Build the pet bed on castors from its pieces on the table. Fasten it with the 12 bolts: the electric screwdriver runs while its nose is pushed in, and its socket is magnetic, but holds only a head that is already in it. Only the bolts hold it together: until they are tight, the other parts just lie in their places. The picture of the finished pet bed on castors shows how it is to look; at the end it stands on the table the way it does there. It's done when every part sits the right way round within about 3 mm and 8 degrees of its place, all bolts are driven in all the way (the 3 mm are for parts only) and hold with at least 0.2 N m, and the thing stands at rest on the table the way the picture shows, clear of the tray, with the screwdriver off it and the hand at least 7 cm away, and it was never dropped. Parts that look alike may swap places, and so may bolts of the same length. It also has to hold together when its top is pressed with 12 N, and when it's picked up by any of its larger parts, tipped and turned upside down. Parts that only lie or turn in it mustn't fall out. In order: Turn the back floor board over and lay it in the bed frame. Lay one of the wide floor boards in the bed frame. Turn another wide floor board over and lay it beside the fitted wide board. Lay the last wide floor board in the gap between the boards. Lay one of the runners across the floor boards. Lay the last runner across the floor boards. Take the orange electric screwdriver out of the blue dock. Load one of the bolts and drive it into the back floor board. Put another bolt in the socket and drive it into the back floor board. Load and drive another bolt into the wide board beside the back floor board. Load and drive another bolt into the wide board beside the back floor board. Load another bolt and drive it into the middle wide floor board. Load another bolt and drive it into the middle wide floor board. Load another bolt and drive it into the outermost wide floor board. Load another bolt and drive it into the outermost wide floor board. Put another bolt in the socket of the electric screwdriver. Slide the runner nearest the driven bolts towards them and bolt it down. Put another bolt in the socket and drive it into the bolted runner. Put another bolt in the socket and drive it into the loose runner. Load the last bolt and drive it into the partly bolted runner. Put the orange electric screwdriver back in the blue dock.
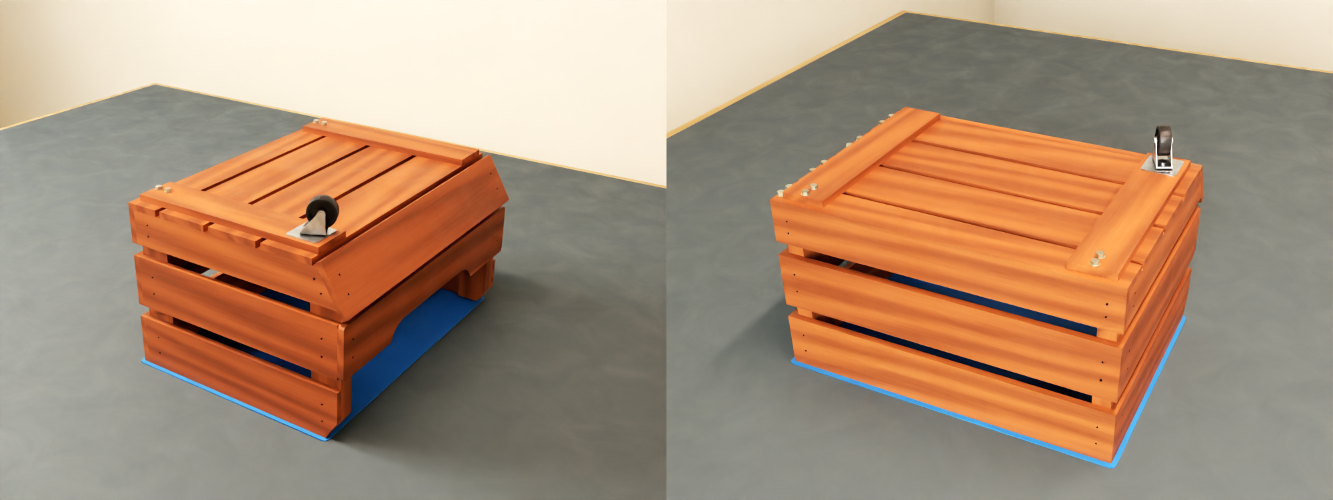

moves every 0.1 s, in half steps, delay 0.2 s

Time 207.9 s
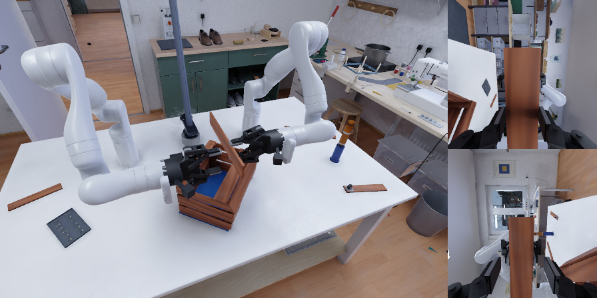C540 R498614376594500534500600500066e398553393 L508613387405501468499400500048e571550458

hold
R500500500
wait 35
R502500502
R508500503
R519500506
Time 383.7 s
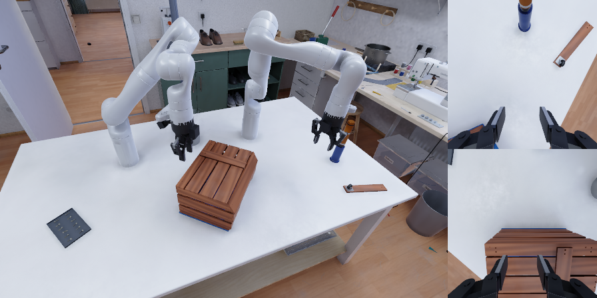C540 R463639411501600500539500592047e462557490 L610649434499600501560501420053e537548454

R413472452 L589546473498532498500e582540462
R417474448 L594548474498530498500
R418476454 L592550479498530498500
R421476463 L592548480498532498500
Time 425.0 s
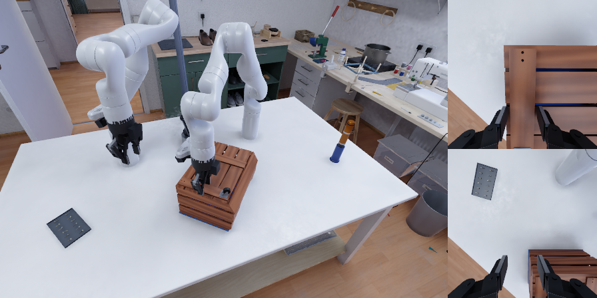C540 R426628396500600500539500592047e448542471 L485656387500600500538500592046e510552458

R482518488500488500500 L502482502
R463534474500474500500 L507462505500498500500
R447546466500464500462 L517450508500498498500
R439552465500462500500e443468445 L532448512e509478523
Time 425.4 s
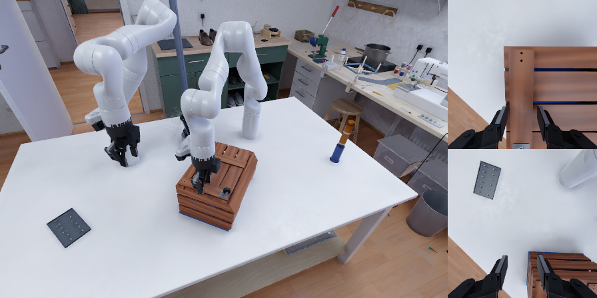C540 R422632393500600500529500596047e444539467 L486652388500600500538500593046e511550459

R438554467500462500500 L540452517501498496500
R436552472498462500500 L547462524501496496500
R435550476498464500500e445482448 L552474532501496494500
R433548476498464500500e431478450 L562484533499496494500
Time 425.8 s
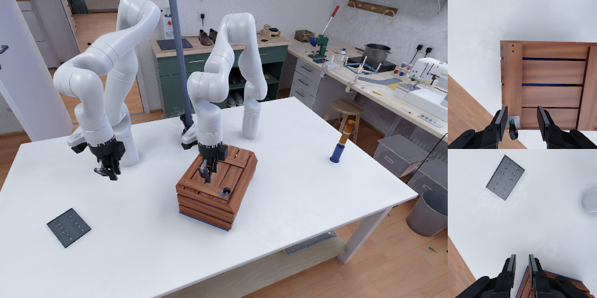C540 R409644386500600501501499600007e434534454 L493642392502600500536499593046e514545465

R433546482498464500500e424480453 L559488533499496494500
R436546484498466500500e428484457 L562492533501496494500
R436546486498466500500e436490456 L560496533501496494500
R436546488496464500500e442496455 L565494534499496494500
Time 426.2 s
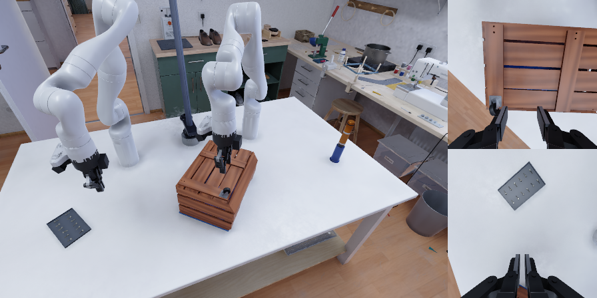C540 R397653383500600501478499597007e423531444 L505639398506600499534498594046e518540471

R435548492498464500500e444500455 L567494536499496494500
R433550496498464500500e442504453 L571494536499494492504
R433550498498462500500e438504455 L571494538499496492500
R434550502498462500500e432506458 L573494537499496494500
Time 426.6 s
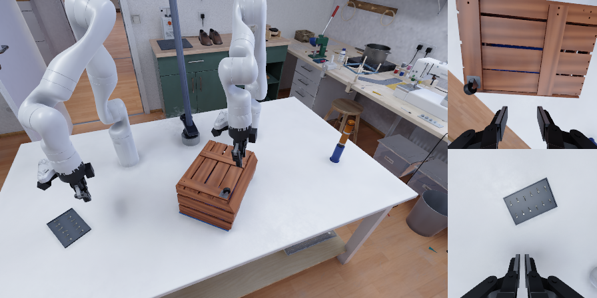C540 R381665380500600501450499586007e407531430 L521638406511599499530497595046e524534480

R434550504498462500500e428508459 L582494540501494494500
R434548506498462500500e423510463 L586492546499494492500
R449538508500470500500 L591490551499494490500
R470520506498482500500 L593488553499494490500
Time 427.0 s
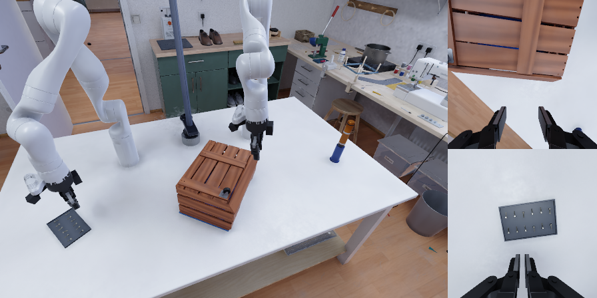C540 R369674381500600501429499571007e396532423 L536637413515599500527496596050e529530486

R488508501498492500500 L593490553499494492500
L595490553499494492500
L593492553499494490500
L591492553499494490500
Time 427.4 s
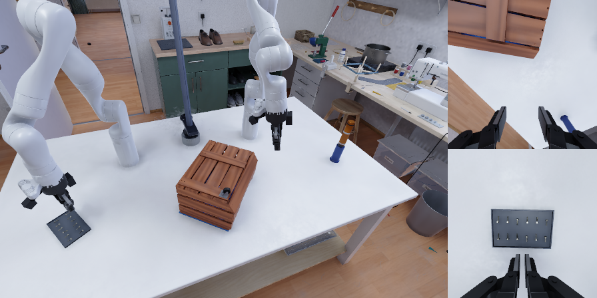C540 R363679382500600500421500561007e388534419 L556635424521598499523496597050e535526496

L593490551499494490500
L595492551499494490500
L595492549497494490500
L593492549497494490500
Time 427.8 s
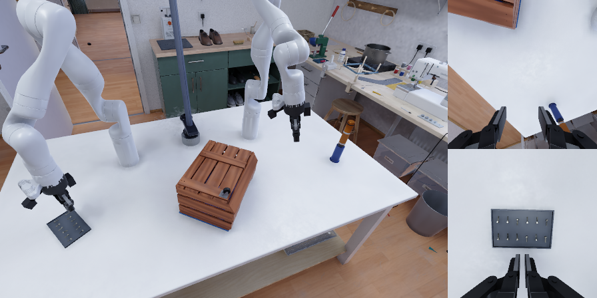C540 R363679382500600500421500562007e388534419 L579633437528596499518496598050e541524508

L591490549497494492500
L593490553499494492500
L595490555499494490500
L595492551497494490500
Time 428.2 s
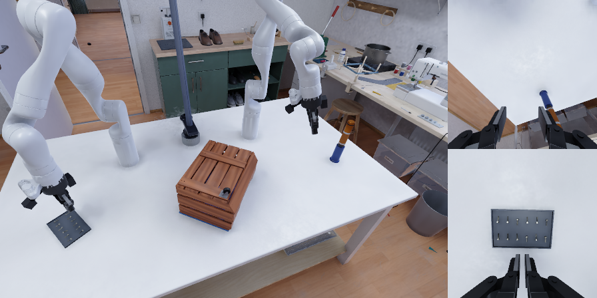C540 R363679382500600500421500562007e388534419 L597631446533594498514497599050e543523513

L595494551497494490500
L595494551497494490500
L595492551497494490500
L597492548497494490500
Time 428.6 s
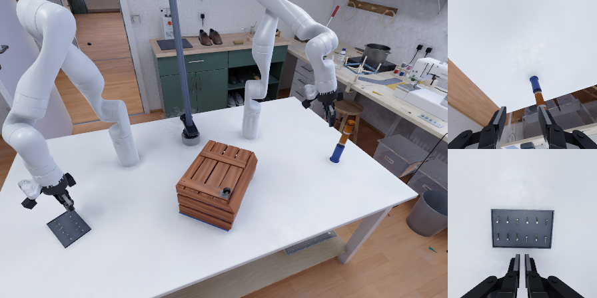C540 R363679382500600500421500562007e388534419 L620630459540592498509498600050e545523517

L590494543497496490500
L579496539497496492500
L556496527499496494500
L532498514500498496500
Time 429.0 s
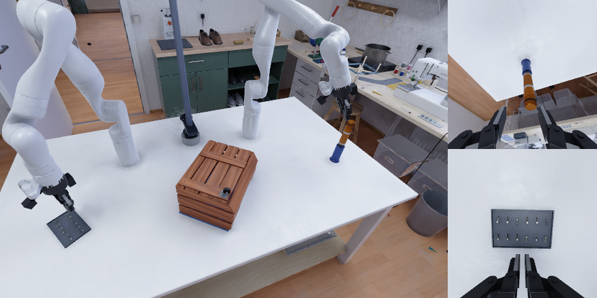C540 R363679382500600500421500562007e388534419 L637629467545589498506500600050e546523515

L513500504
hold
hold
hold
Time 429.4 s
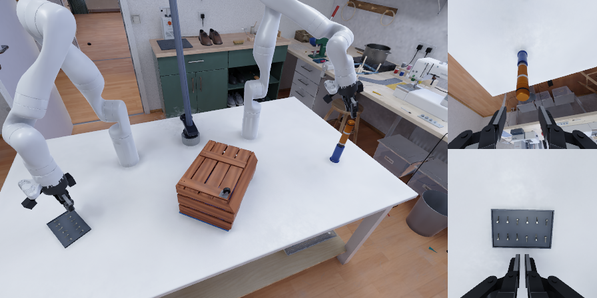C540 R363679382500600500421500562007e388534419 L643628471547588498504500600050e547523512

hold
hold
L500500500
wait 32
L500502500
L500506498
L504518500e500502480
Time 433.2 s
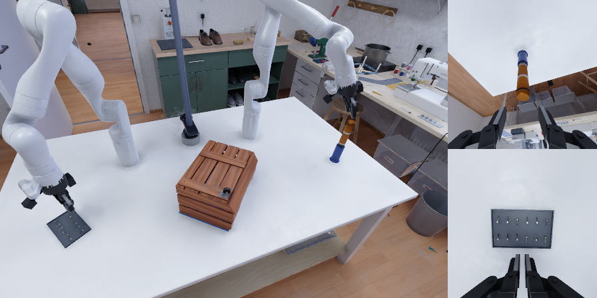C540 R363679382500600500421500562007e388534419 L643629470547588498504500600050e547523512

L508536503
L513548504
L516552502
L516550500
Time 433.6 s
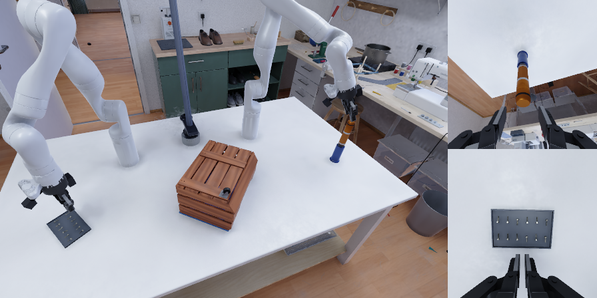C540 R363679382500600500421500562007e388534419 L644634471547588498504500600050e548524508

L518544500
L516536500
L512530499
L510522501
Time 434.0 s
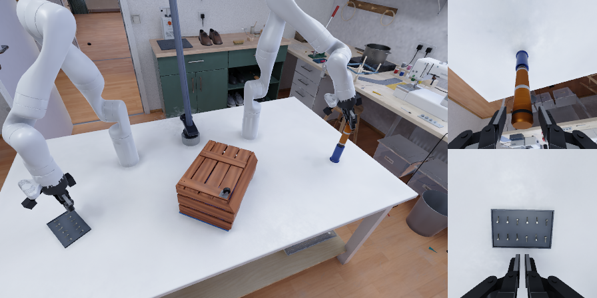C540 R363679382500600500421500562007e388534419 L648644471547588498504500600050e553526498

L506514499
L502508500
hold
hold
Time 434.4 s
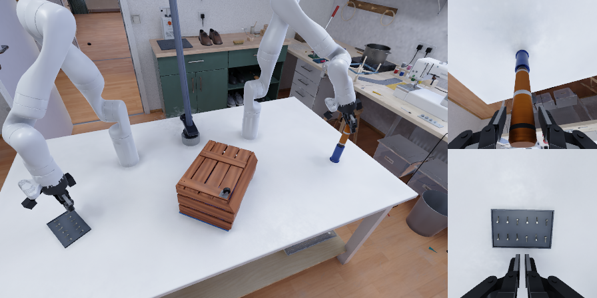C540 R363679382500600500421500562007e388534419 L650649470547588498504500600050e556528494

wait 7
L500500500500500500460
L500500500500500500460
L500500500500500500460
L500500500500500500460
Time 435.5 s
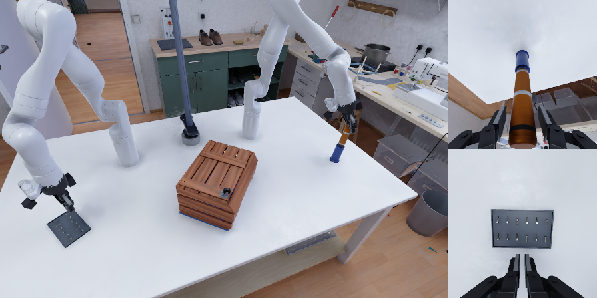C540 R363679382500600500421500562007e388534419 L650649470547588498504500600050e556528494

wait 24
L500500500
L500496500
L500488500
L502472500
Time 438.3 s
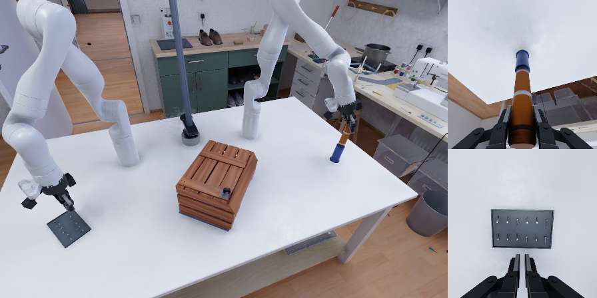C540 R363679382500600500421500562007e388534419 L650649470547588498504500600030e556528494

L504456500
L502438500
L498428500
L498418496
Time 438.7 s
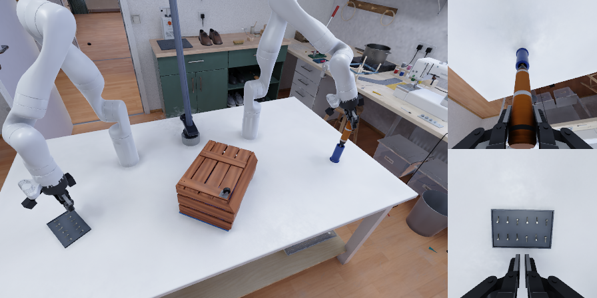C540 R363679382500600500421500562007e388534419 L650640471546589498504500600030e553526500

L497420494
L500422498
L500434500
L502456498
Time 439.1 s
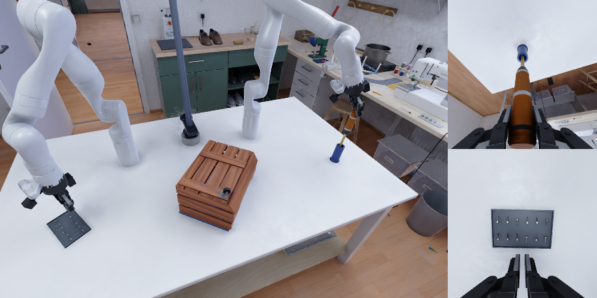C540 R363679382500600500421500562007e388534419 L649624470547588498504500600030e549524509

L502476498
hold
hold
hold
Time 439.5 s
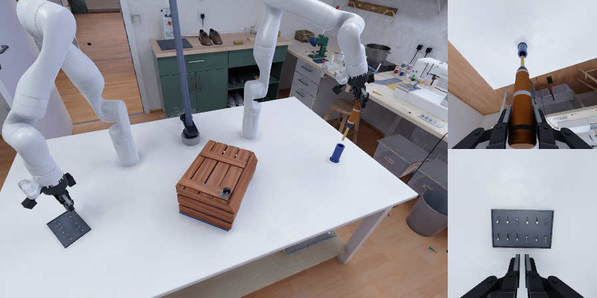C540 R363679382500600500421500562007e388534419 L649618470547588498504500600030e548524511

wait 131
R498502500
R498508500
R496520502
R494534503500498500500
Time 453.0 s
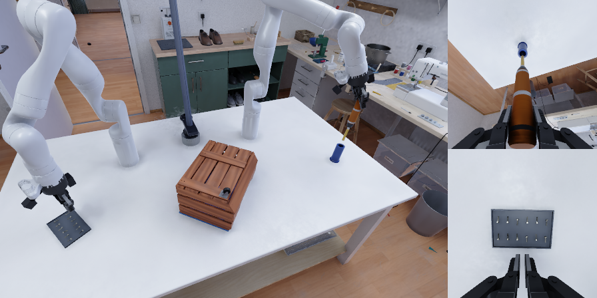C540 R363679382500600500421500562007e388534418 L650618470547588498504500600030e548524511

R492542503
R492544503
R494532503
R496518500
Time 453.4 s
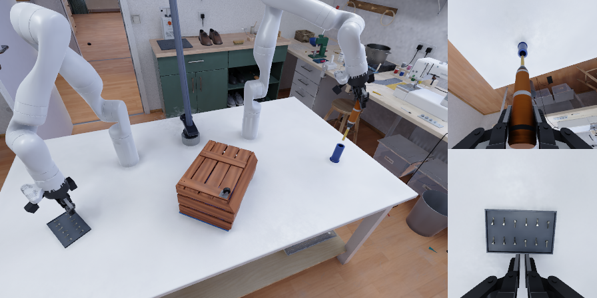C540 R362685382500600501421499561007e386537413 L650618470547588498504500600030e548524511

hold
hold
R500500500500498500500
hold
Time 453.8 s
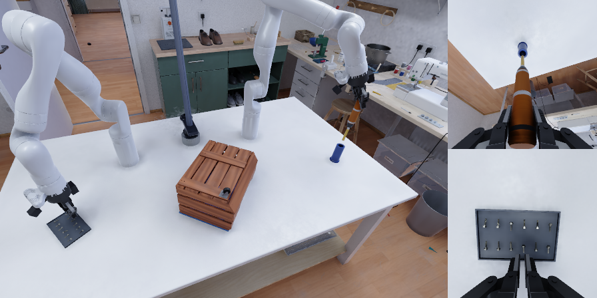C540 R361690382500600500421499561007e383540409 L650618470547588498504500600030e548524511

hold
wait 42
R500502500
R500506500
R500512500500498500500
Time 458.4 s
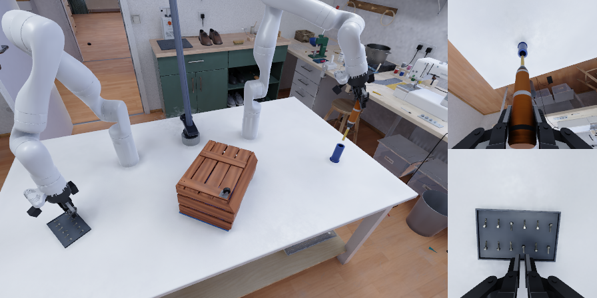C540 R361690382500600500420499560007e383540409 L650618470547588498504500600030e548524511

R500518502
R500520504500498500500
R500514502
R500508500
